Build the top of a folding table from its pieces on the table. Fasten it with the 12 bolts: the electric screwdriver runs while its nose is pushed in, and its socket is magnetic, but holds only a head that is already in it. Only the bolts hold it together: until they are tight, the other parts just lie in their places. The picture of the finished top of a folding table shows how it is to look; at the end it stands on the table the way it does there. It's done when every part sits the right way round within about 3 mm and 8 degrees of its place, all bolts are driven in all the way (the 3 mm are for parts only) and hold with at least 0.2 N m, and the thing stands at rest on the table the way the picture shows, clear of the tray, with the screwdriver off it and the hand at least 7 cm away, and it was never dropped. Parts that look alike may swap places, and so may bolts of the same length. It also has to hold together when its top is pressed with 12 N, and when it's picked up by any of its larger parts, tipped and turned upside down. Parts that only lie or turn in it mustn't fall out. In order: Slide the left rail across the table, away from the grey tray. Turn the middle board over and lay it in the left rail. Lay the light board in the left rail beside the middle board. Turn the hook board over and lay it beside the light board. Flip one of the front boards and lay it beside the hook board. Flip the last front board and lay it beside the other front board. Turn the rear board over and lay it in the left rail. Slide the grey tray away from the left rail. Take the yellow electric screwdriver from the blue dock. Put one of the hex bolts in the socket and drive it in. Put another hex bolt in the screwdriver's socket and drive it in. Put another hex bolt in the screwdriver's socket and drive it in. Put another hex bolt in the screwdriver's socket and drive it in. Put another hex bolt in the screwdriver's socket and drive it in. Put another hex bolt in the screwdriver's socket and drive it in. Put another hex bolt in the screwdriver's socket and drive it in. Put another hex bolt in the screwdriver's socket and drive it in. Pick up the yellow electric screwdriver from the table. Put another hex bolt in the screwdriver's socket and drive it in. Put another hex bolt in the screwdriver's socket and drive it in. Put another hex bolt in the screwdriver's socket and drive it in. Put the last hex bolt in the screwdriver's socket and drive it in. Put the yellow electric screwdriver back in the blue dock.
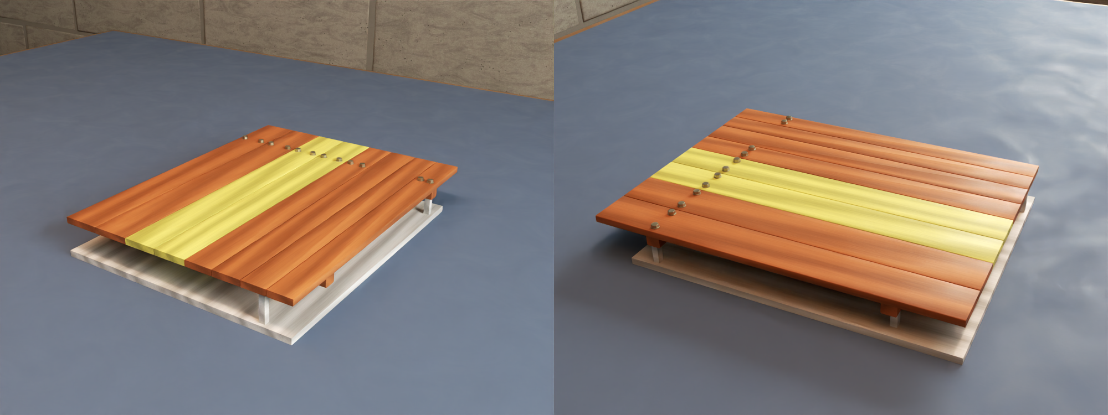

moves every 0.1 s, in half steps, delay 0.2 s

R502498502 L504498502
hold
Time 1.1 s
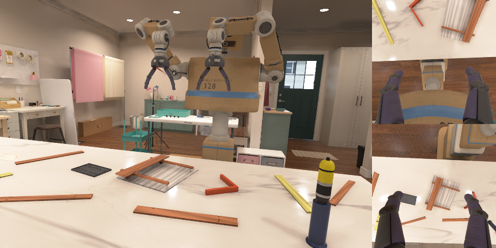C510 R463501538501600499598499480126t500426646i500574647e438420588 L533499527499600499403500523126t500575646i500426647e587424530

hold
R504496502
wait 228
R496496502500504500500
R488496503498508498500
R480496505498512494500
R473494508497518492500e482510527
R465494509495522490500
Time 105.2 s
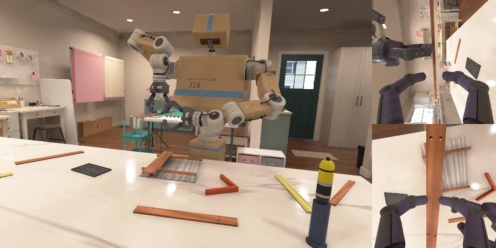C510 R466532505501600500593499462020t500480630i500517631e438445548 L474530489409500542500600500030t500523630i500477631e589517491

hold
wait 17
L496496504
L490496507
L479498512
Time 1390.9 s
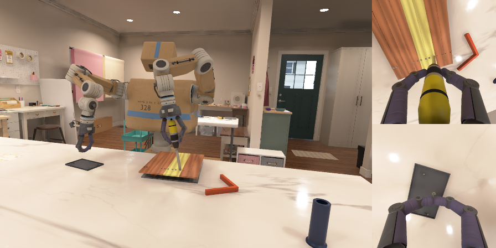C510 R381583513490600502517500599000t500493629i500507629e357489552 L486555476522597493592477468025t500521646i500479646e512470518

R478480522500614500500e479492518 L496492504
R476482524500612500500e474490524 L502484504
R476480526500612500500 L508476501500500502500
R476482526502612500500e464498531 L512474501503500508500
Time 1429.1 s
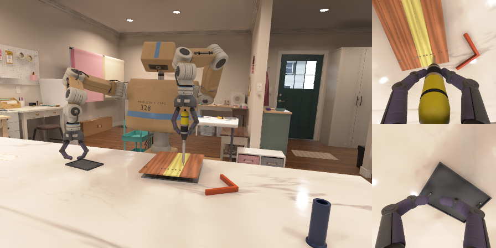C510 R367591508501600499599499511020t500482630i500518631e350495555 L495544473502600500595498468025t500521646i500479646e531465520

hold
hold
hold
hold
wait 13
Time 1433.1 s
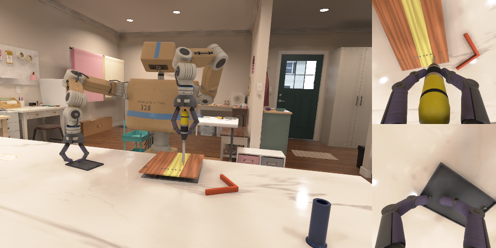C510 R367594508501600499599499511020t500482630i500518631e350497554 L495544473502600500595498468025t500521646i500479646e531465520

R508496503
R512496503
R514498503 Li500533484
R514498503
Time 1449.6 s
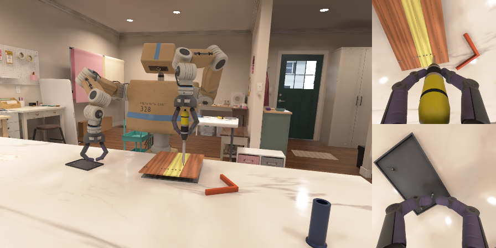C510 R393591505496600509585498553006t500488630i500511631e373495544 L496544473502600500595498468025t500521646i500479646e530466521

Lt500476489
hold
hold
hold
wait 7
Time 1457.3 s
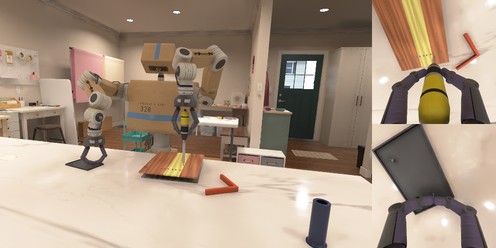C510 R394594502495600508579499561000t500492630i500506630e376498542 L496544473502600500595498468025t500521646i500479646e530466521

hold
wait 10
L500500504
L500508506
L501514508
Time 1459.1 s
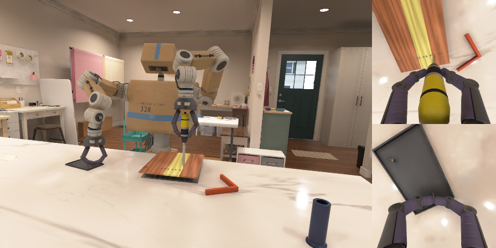C510 R394594502495600508579499561000t500492630i500506630e376498542 L496547473502600501595498468025t500521646i500479646e532468520

L500498504
hold
hold
L498496504
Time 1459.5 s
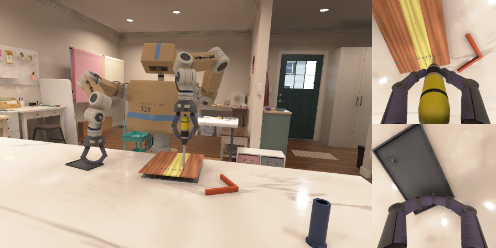C510 R394594502495600508579499561000t500492630i500506630e376498542 L496549473502600500595498468025t500521646i500479646e533469519

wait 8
L500498504
hold
L500498502
hold
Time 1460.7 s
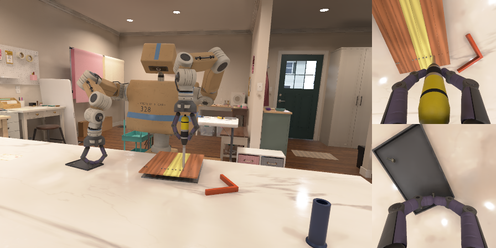C510 R394594502495600508579499561000t500492630i500506630e376498542 L496550474502600501595498468025t500521646i500479646e533469519

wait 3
L500496504
hold
L500496506
hold
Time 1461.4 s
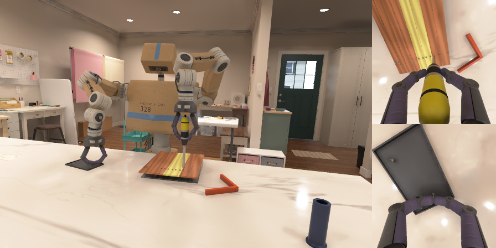C510 R394594502495600508579499561000t500492630i500506630e376498542 L496550473502600501595498468025t500521646i500479646e533469519

L498496504
hold
L496496502
hold
L498496502
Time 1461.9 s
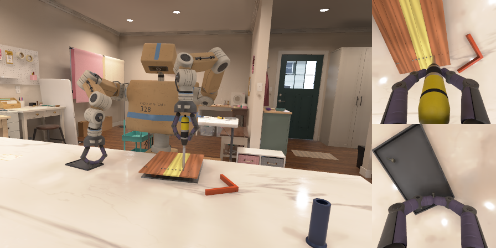C510 R394594502495600508579499561000t500492630i500506630e376498542 L496550474502600500595498468025t500521646i500479646e533469519

L500496500
L502498500
L502496502
L502496504
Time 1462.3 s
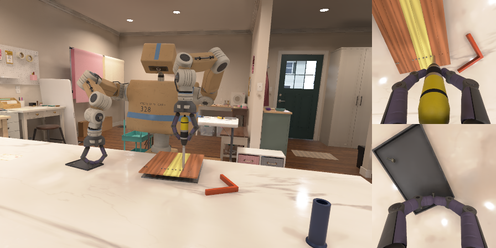C510 R394594502495600508579499561000t500492630i500506630e376498542 L496550473502600501595498468025t500521646i500479646e532469519

L500498506
hold
hold
hold
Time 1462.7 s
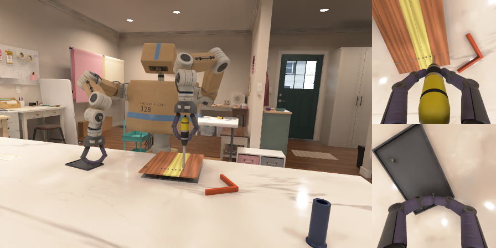C510 R394594502495600508579499561000t500492630i500506630e376498542 L496550473502600501595498468025t500521646i500479646e533469519

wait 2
Le509556463
hold
L504502506
L498504504
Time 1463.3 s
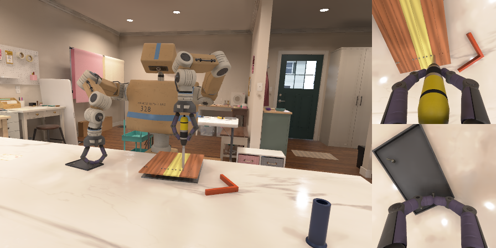C510 R394594502495600508580499561000t500492630i500506630e376498542 L496550473501600500595499468025t500521646i500479646e534473516

R498496504 L498504504e492498501
L500504504
L500502504e492496503
L500504504t500477490
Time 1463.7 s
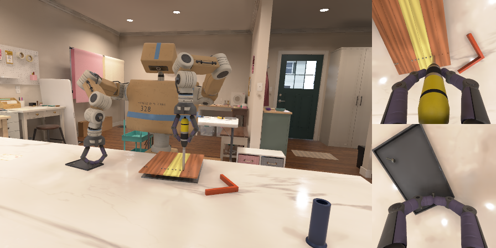C510 R394594502495600508579499561000t500492630i500506630e376498542 L496552473502600500595498468025t500521646i500479646e535476514

L500506504e492500501
L500508502
Le492498501
L500506504
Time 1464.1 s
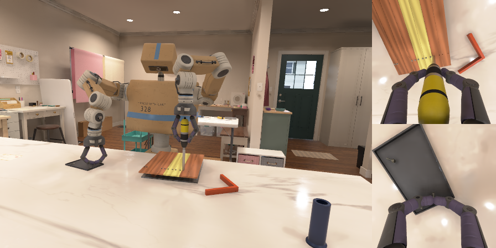C510 R394594502495600508579499561000t500492630i500506630e376498542 L496552473502600500595498468025t500521646i500479646e535475515

Le494498500
L500506504
hold
hold
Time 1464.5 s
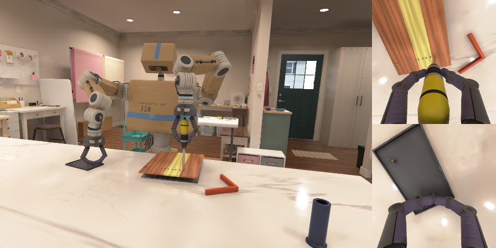C510 R394594502495600508580499561000t500492630i500506630e376498542 L496553473502600500595498468025t500521646i500479646e534474516

hold
hold
L502506504
hold
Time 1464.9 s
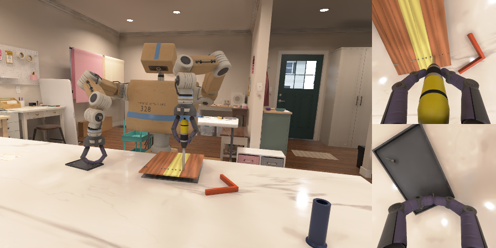C510 R394594502495600508579499561000t500492630i500506630e376498542 L496553473502600500595498468025t500521646i500479646e534473516

hold
hold
L500506504
hold
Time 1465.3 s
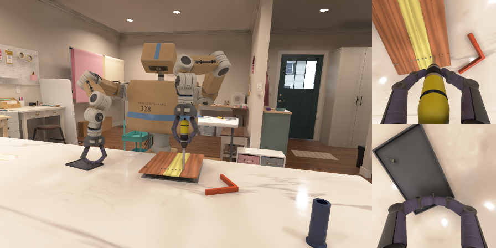C510 R394594502495600508579499561000t500492630i500506630e376498542 L496553473502600500595498468025t500521646i500479646e535473516

hold
hold
L500506504
hold
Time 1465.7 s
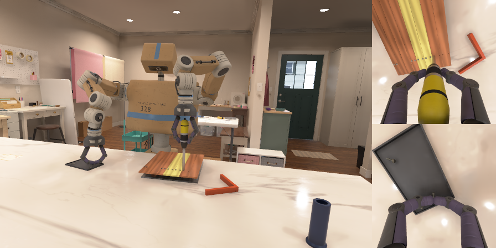C510 R394594502495600508580499561000t500492630i500506630e376498542 L496553473502600500595498468025t500521646i500479646e535473516

hold
hold
hold
L500506504
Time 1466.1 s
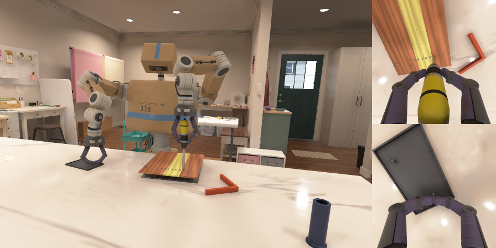C510 R394594502495600508580499561000t500492630i500506630e376498542 L496553473502600500595498468025t500521646i500479646e535474516

hold
hold
hold
hold
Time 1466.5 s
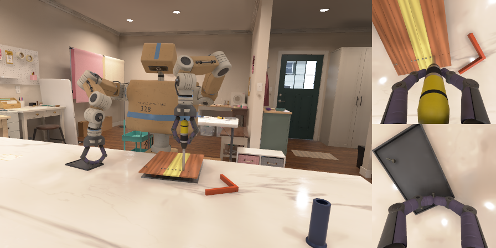C510 R394594502495600508579499561000t500492630i500506630e376498542 L496554473502600500595498468025t500521646i500479646e535474516

hold
L500506504
hold
hold
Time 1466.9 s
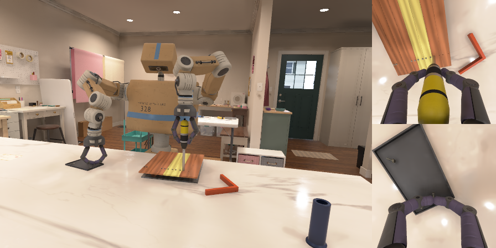C510 R394594502495600508579499561000t500492630i500506630e376498542 L496554473502600500595498468025t500521646i500479646e535474516

hold
hold
hold
hold
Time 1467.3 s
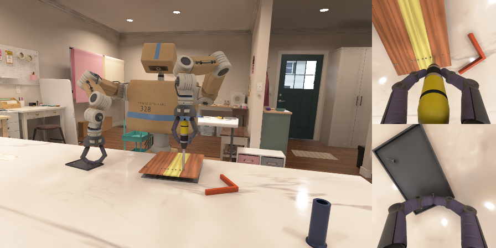C510 R394594502495600508579499561000t500492630i500506630e376498542 L496554473502600500595498468025t500521646i500479646e535474516

hold
hold
hold
hold
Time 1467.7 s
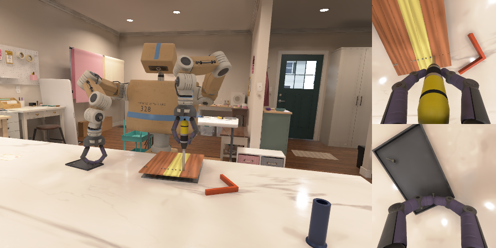C510 R394594502495600508579499561000t500492630i500506630e376498542 L496554473502600500595498468025t500521646i500479646e535474516

hold
hold
hold
hold
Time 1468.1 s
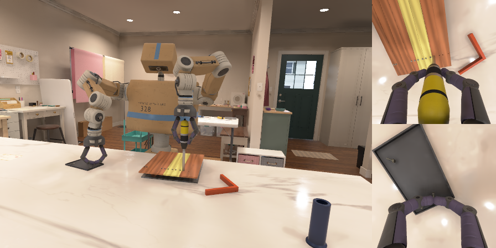C510 R394594502495600508579499561000t500492630i500506630e376498542 L496554473502600500595498469025t500521646i500479646e535474516

hold
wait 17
R498492502500506500500
R496484504500516500500
R493474509500534500500 L498502504500502498500
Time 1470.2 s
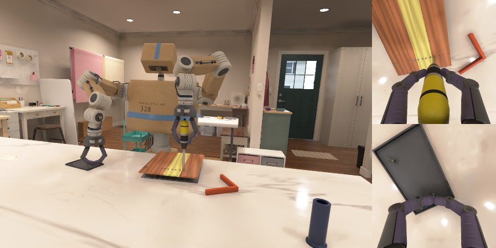C510 R394594502495600508579499561000t500492630i500506630e376498542 L496554474502600500595498468025t500521646i500479646e535474516

R487462513500554500500 L492500507498502494500
R477450518500574500500 L487500509497500488500
R464444527500592500500e446474526 L483502509495500484500
R453448538500604500500e435466537 L477504512493500481500e436494507
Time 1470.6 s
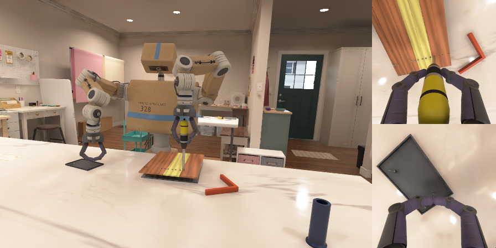C510 R392590503496600509589499546000t500492630i500506630e372496544 L495554474503600500594497467025t500521646i500479646e533473516

R447460546500608500500e425476546 L473504514492500477500e423490512
R440468551502612500500e418482556 L473506514492500477500
R434472553502610498500e419488564 L475506512492502479500e423504514
R434474555502610498500 L481506511495502480500
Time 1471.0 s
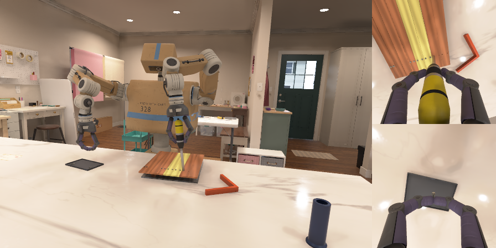C510 R381579511503600508595500468000t500492630i500506630e357490552 L491554475517598495593482468025t500521646i500479646e521471517

R434474557502612498500e426494580 L485500509495500484500
R436474559502606496500 L492496507495500490500e461502513
R439470563501598492500t500503498 L498490504
R443468562501586486500 L504480502500500500500
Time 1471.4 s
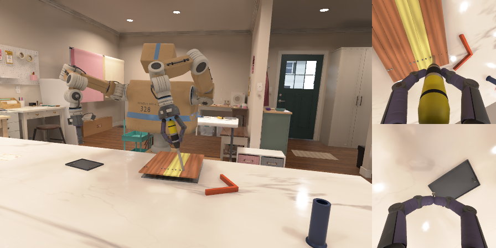C510 R366574524510600503541498409000t500492630i500506630e339488568 L486555477530595491590468469025t500521646i500479646e508472520

R449468564499572480500e448524610 L508476501502500504500e504488506
R455470564496560478500 L514474499503500510500
R464472559494544476500 L520472497505500516500
R474476552492534477500 L526472494507500519500
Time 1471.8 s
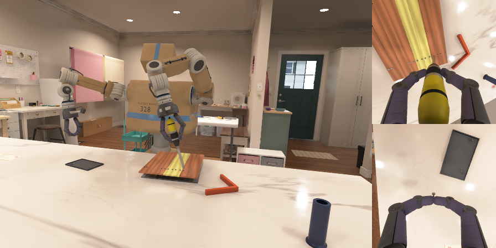C510 R355569537517598494483498402000t500492630i500506630e325492592 L486553477531594490589467469025t500521646i500479646e507469522

R483482543488526477500 L530472494508500523500
R491486535488520479500 L528474496508502523500
R498490530489514481500 L520474499508504521500
R506494522489510483500 L504476504507508518500
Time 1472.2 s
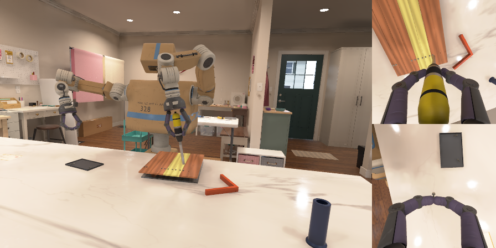C510 R349563550533592479450498413000t500492630i500506630e320503615 L490547476517598495593482468025t500521646i500479646e519466522

R515498515489506483500 L487478513505512514500
R521500506489502483500 L472480522503516510500
R528502502489498483500 L456482529502520504500
R536504495489496483500 L448484534502522502500
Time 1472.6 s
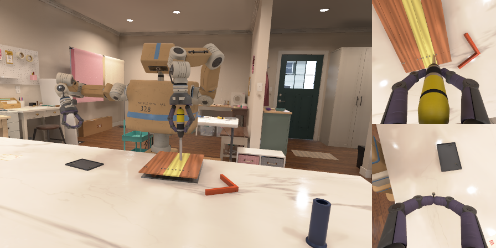C510 R350563554542585468443498418000t500492630i500506630e321512627 L491542476504600499592496462025t500521646i500479646e527464522

R541506489489494483500 L442484534500524502500
R547508484489494483500 L443484536500524500500
R553510482489494483500 L443482536500524500500
R554510478487494485500 L443482536500524502500
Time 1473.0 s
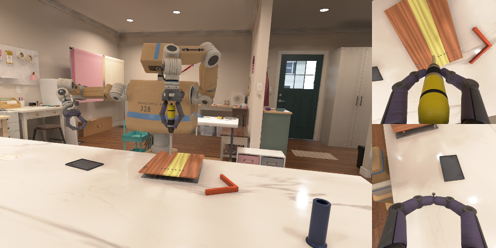C510 R356564553552577463444498417000t500492630i500506630e322516631 L481539482502600500586498450025t500521646i500479646e523462524

R558510474487492485500 L445482536500526502500
R562512471489492483500 L447484536500524500500
R566514467489494483500 L445484536500524500500
R568514465489496483500 L443484536500524500500
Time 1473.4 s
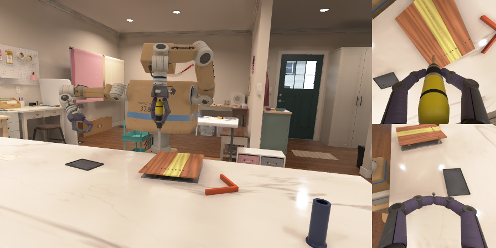C510 R368567548564566461449498414000t500492630i500506630e321516629 L466536491502600499574498433025t500521646i500479646e514461527

R572512465489496483500e492490442 L443484536500524502500
R573512462489496483500 L448484532500522502500
R573512460491496483500e497508428 L458488527500518502500
R571512461491498485500 L469490520500514500500e469498516
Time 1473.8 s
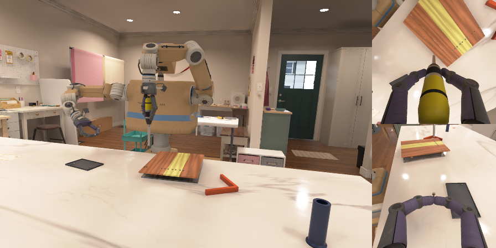C510 R381570541572556460452498412000t500493630i500506630e319512620 L455533498502600499563498422025t500521646i500479646e504460532

R571512461491500485500e507524427 L481492515500510500500
R573510460489500485500i500496498 L491492509e488492501
R574514464491502485500e515542431
R571506463491504485500
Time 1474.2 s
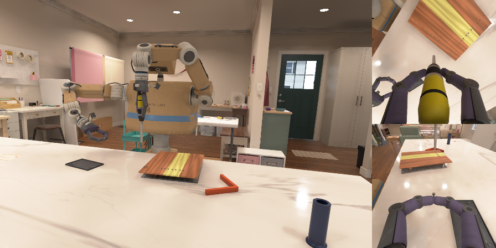C510 R398573531580543459455498411000t500493630i500506630e320513603 L446531503502600499552498415025t500521646i500479646e498460537

R571510463491506485500
R570506465491506487500
R568506467491508487500
R564504469491508487500
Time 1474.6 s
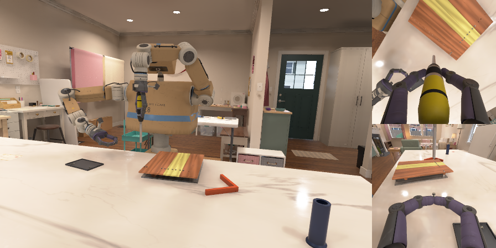C510 R413576523584531455453498412000t500493630i500506630e324522589 L445531503502600499552498414025t500521646i500479646e497460537

R560504469491510489500
R558504474493512490500e537544459
R558502476493514490500
R554500478493514490500
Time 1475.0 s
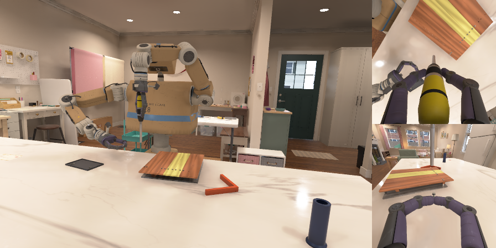C510 R427577515584521449449498414000t500493629i500506630e330532579 L445531504502600499552498414025t500521646i500479646e497460537

R549500482493516490500
R545498487493518492500
R543496489494518494500e541542483
R539494491494518494500
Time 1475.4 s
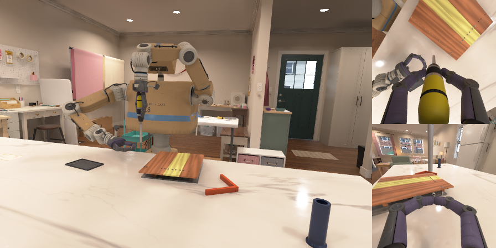C510 R438578510579512441440498420000t500493629i500506630e338541573 L445531504502600499552498414025t500521646i500479646e497460537

R536494493494520494500
R530494498496522496500
R524490502496522496500
R518488505496524496500
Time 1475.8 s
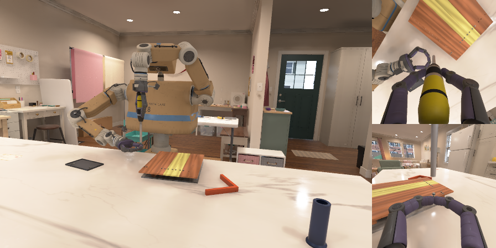C510 R446577507571506430430498429000t500493629i500506630e347551570 L445531504502600499552498414025t500521646i500479646e497460537

R515488507498524498500
R512488505498520500500
R510488501498516500500e534524499
R510488497500512500500
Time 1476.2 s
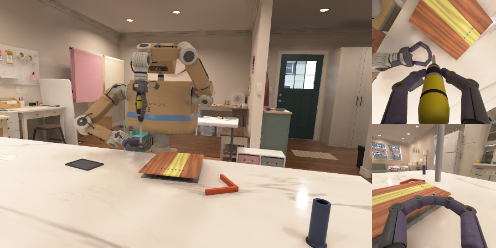C510 R450576507559503419419498441000t500493629i500506630e355561572 L445531504502600499552498414025t500521646i500479646e497460537

R510490495500508500500
R510492493t500502499
R508494495
R504494498
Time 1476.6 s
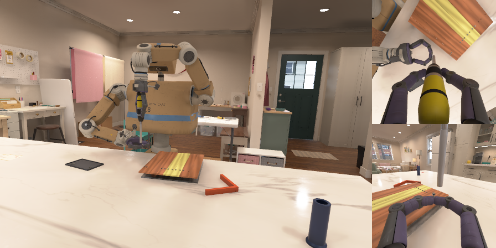C510 R452574506551503414414497449000t500493629i500506630e361564572 L445531504502600499552498414025t500521646i500479646e497460537

R502496500
hold
hold
hold
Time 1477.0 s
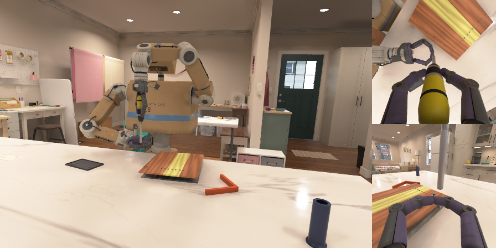C510 R452573505551503414414497449000t500493629i500506630e362564571 L445531504502600499552498414025t500521646i500479646e497460537

hold
hold
Ri500496497
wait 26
Li500534483
hold
hold
hold
hold
hold
hold
hold
hold
L502496504500502500500
R500496500 L502496502500506500500
R498494498 L502496502500512500500
R494492498 L502496502500518500500
R492490497 L502496502500522500500
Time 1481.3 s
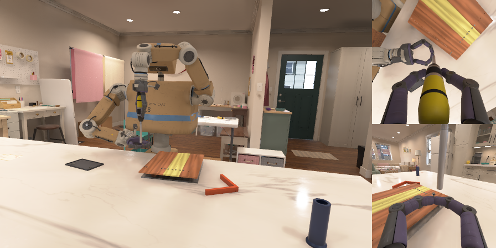C510 R452573505551503414414497449000t500493629i500506630e362564571 L445531504502600499549498413025t500521646i500479646e497460537

R494490496 L502496504500516500500
R496492498 L502496504500508502500
R498494500
R500494500
